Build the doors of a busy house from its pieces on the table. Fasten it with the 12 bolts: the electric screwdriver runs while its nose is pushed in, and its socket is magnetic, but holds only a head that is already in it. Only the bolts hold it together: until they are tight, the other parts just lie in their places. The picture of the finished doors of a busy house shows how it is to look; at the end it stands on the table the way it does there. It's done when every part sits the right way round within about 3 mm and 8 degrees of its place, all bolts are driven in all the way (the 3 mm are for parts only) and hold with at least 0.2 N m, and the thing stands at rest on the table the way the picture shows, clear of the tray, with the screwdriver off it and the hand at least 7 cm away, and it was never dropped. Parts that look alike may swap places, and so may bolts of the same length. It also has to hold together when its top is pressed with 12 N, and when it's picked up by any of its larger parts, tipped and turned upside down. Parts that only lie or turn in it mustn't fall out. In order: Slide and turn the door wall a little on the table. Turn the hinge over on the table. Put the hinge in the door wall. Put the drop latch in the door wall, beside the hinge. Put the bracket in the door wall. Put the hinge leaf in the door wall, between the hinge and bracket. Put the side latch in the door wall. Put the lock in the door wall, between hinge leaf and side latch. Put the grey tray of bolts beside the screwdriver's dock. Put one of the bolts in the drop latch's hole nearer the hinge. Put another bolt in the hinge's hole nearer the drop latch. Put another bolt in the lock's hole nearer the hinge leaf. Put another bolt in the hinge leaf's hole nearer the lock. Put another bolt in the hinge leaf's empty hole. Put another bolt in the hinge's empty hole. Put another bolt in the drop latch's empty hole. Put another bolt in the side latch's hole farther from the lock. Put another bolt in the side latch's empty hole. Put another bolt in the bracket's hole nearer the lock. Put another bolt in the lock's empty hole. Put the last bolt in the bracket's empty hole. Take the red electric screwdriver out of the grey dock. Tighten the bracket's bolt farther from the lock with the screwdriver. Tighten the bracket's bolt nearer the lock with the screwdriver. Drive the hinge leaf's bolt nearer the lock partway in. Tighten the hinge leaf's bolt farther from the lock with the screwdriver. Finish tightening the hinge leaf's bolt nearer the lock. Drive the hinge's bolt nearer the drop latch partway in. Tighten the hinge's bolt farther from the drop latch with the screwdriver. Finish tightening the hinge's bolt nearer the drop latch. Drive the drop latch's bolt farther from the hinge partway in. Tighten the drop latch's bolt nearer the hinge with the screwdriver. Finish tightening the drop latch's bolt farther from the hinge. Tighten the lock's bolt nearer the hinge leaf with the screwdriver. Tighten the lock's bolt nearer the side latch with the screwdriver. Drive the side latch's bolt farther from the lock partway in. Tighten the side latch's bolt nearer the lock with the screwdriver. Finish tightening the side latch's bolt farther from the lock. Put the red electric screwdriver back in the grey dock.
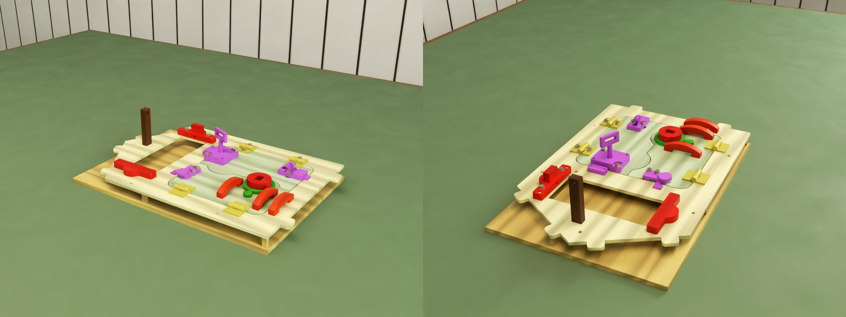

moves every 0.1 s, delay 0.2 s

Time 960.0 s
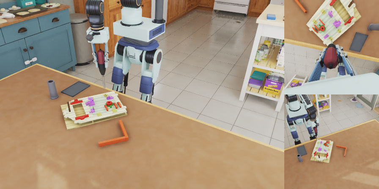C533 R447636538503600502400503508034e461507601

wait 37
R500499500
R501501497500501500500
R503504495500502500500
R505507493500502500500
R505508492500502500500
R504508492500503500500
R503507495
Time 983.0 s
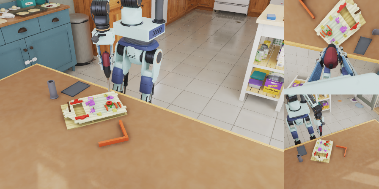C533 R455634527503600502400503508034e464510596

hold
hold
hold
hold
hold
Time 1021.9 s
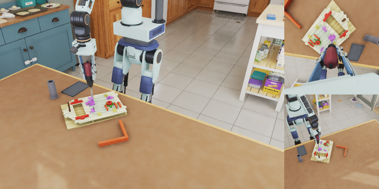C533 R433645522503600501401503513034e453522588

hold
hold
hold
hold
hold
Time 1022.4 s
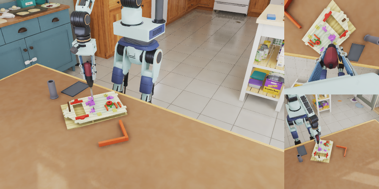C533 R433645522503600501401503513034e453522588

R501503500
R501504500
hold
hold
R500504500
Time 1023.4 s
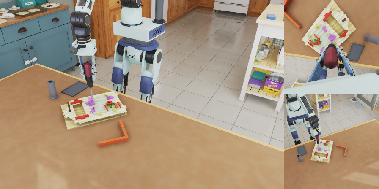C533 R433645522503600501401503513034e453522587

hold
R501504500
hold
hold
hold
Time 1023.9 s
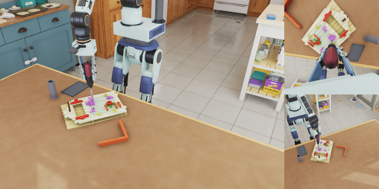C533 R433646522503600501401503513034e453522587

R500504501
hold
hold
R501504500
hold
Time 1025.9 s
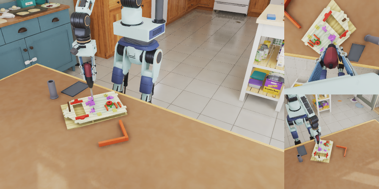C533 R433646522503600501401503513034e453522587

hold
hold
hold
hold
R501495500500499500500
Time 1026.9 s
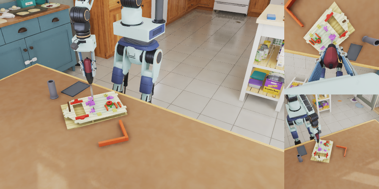C533 R433640522503600502400503508034e454519589

hold
hold
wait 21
R500497500
R499491500
R499483499
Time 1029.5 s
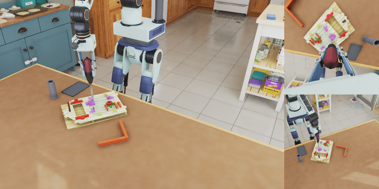C533 R433640522503600502400503508034e454519589

R498475496
R496475488500502500500
R492486475500503500500
R490501468500503500500
R493516476500503500500
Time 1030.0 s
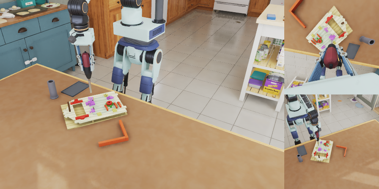C533 R432630519503600502400503509034e455517591

R496522487
R499520494
R500515497
R500511499
R500507501
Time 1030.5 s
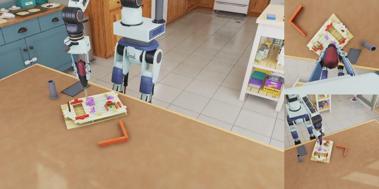C533 R429638508503600502401503513034e452528582

R500502501
hold
hold
R500499500
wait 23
R500496501
R501493503
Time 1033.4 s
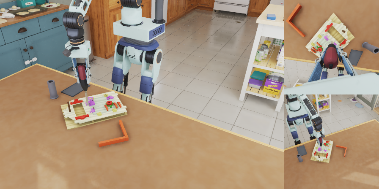C533 R429642508503600502401503513034e452530581

R503493506
R504496509
R503500509
R501502505
R501503502
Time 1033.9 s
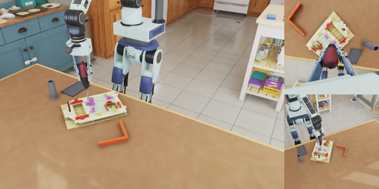C533 R430640511503600501401503513034e453527583

hold
hold
hold
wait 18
R500500500
R500502500
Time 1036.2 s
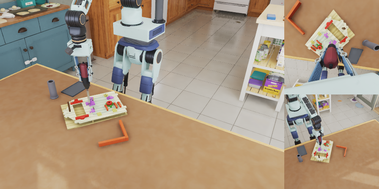C533 R430641512503600502401503513034e453527583

R500503500
R501503500
R501503500
R500504500
R499504500
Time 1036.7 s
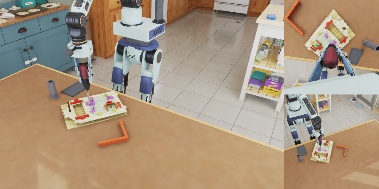C533 R431643512503600502401503513034e453528583

R500504500
R500504500
hold
hold
hold
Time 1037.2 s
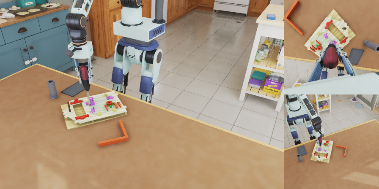C533 R430644512503600502401503513034e452528582

R500504500
hold
hold
hold
hold
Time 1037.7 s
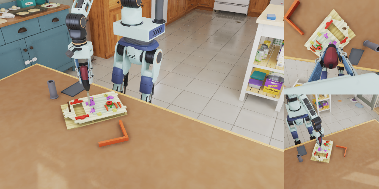C533 R430645512503600502401503513034e452529582

R500503501
hold
hold
R500503500
hold
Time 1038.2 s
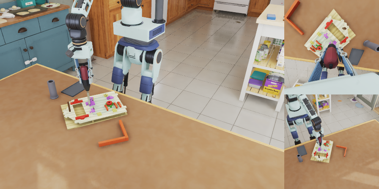C533 R430645512503600501401503513034e452528582

hold
hold
hold
R500503500
hold
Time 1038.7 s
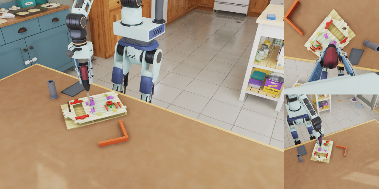C533 R431645512503600502401503513034e453528582

R500504500
hold
hold
hold
hold
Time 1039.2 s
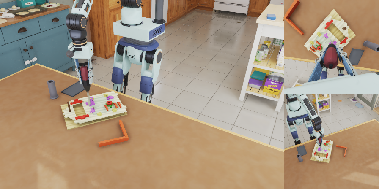C533 R431645512503600502401503513034e453529582

R500504500
hold
hold
hold
hold
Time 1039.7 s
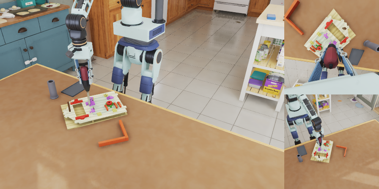C533 R430645512503600502401503513034e452529582

hold
hold
hold
R500504500
hold
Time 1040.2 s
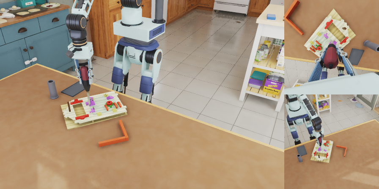C533 R430645512503600502401503513034e452529582

hold
hold
hold
hold
hold
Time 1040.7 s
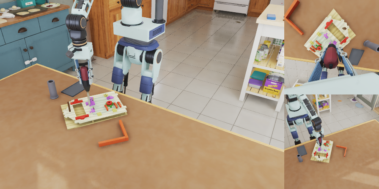C533 R431645512503600502401503513034e452529582

hold
hold
hold
hold
hold
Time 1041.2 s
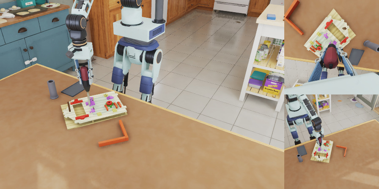C533 R430645512503600502401503513034e452529582

R500504501
hold
R500504500
hold
R500505500
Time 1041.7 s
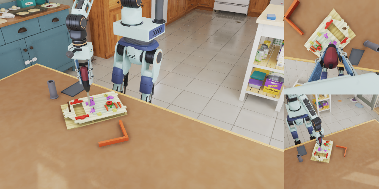C533 R430646512503600502401503513034e452529582

hold
hold
hold
R500504500
hold
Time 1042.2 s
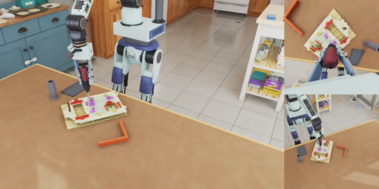C533 R430646512503600502401503513034e452529582

R500505500
hold
hold
hold
hold
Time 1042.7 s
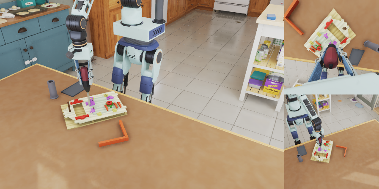C533 R430646512503600502401503513034e452529581

hold
hold
R500505500
hold
hold
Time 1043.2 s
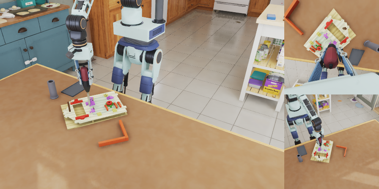C533 R430646512503600502401503513034e452529581

hold
hold
hold
hold
hold
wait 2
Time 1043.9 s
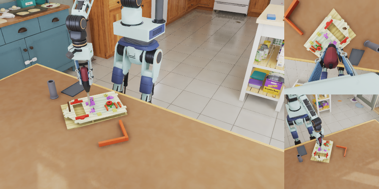C533 R430646512503600502401503513034e452529581

hold
hold
hold
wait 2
R500499500499499500500
R500485500499496500500
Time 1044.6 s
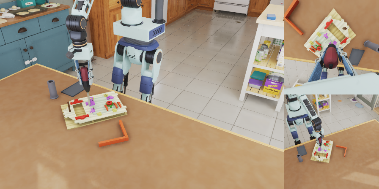C533 R430646512503600502401503513034e452529581

R500478500500495500500
R500483500
hold
R500499500
hold
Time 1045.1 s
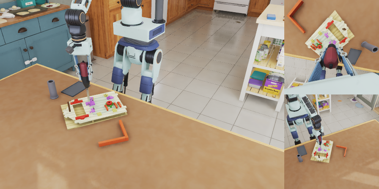C533 R430640512503600502400503508034e453526584

hold
hold
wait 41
R500498500
R501494499
R503491497
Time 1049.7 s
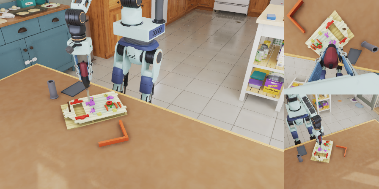C533 R430640512503600502400503508034e453526584

R507492491500501500500
R511495486500503500500
R513501483500503500500
R512504484499502500500
R508506487499502500500
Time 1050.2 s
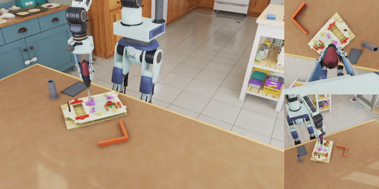C533 R433637508503600502401503510034e454527582

R505507491
R503507496
R501505499
R500502500
hold
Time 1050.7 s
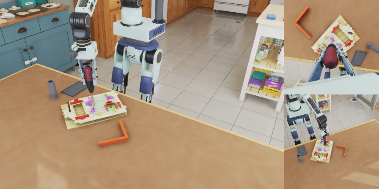C533 R438642502503600501401503513034e456532578

hold
hold
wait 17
R500500501
R499502502
R499503502
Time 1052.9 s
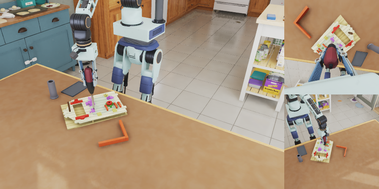C533 R438642502503600501401503513034e456532578

R500503501
R500503500
R500503500
R500504500
R500503500
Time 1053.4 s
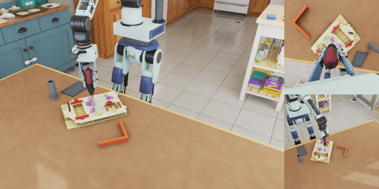C533 R437645502503600501401503513034e456533577

hold
R500503500
R500504500
hold
R500503501
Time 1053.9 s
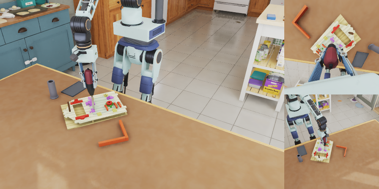C533 R437645502503600501401503513034e456534577

hold
hold
hold
hold
hold
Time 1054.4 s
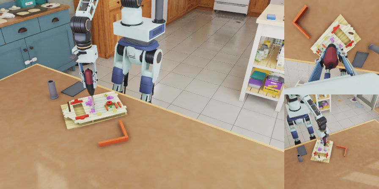C533 R437645502503600501401503513034e456534577

hold
hold
hold
hold
hold
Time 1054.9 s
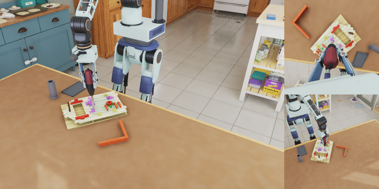C533 R437645502503600501401503513034e456534577

R500504500
hold
R500504501
R500504501
hold
R500505500
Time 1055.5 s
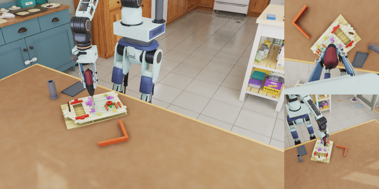C533 R437645502503600501401503513034e456534577

hold
hold
hold
hold
hold
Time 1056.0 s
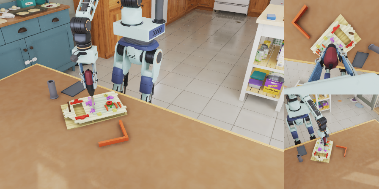C533 R437646502503600501401503513034e455534577

hold
hold
hold
hold
hold
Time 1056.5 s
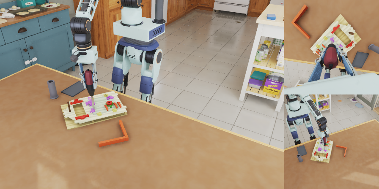C533 R437646502503600501401503513034e455534577

hold
R500500501
R500486500500497500500
R500476500500495500500
R500478499
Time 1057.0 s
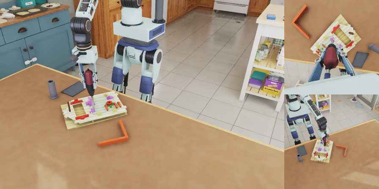C533 R437645502503600501401503513034e456534577

R500491500500499500500
hold
hold
R501498501
hold
